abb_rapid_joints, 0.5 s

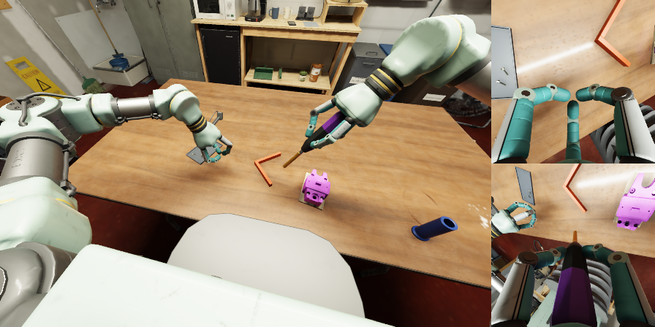R joints 96 41 -77 103 -91 97 -17, 451 -92 270, -13 50 -85, -63 -71 -32, 26, tips 0 -19 145, 20 12 146, -17 11 146. L joints 88 53 -94 111 -109 77 -45, 487 196 99, 11 -34 -94, 17 -92 35, 10, tips 0 13 133, 11 -7 133, -11 -7 132. Torso joints 294. Base. Camera 101 17 563, 61 14 -78, 22 -98 0
T_ROB_R: MoveAbsJ [96.2,41.5,-77.1,103.4,-91.1,97.3,-17.5], vmax, fine, tool0;
T_ROB_R: g_MoveTo 25.7;
T_ROB_R: Set_thumb [0.0,-19.4,145.5];
T_ROB_R: Set_index [19.9,11.6,145.9];
T_ROB_R: Set_middle [-17.1,10.7,145.8];
T_ROB_L: MoveAbsJ [88.3,53.5,-94.4,110.7,-109.1,76.5,-44.6], vmax, fine, tool0;
T_ROB_L: g_MoveTo 10.3;
T_ROB_L: Set_thumb [0.0,13.3,132.6];
T_ROB_L: Set_index [11.2,-6.8,132.6];
T_ROB_L: Set_middle [-11.3,-6.5,132.4];
Set_torso [294.0];
Set_base [0.0,0.0,0.0];

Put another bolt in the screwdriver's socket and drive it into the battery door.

T_ROB_R: MoveAbsJ [96.3,41.5,-77.0,103.4,-91.1,97.4,-17.5], vmax, fine, tool0;
T_ROB_R: g_MoveTo 10.7;
T_ROB_R: Set_thumb [2.0,2.6,133.5];
T_ROB_R: Set_index [-16.2,-9.3,117.9];
T_ROB_R: Set_middle [13.8,-1.4,125.8];
T_ROB_L: MoveAbsJ [92.6,51.0,-100.1,99.9,-113.5,89.2,-36.2], vmax, fine, tool0;
T_ROB_L: g_MoveTo 13.8;
T_ROB_L: Set_thumb [0.0,15.0,132.7];
T_ROB_L: Set_index [13.8,-7.2,132.7];
T_ROB_L: Set_middle [-12.1,-7.5,132.4];
Set_base [0.0,-0.1,0.0];
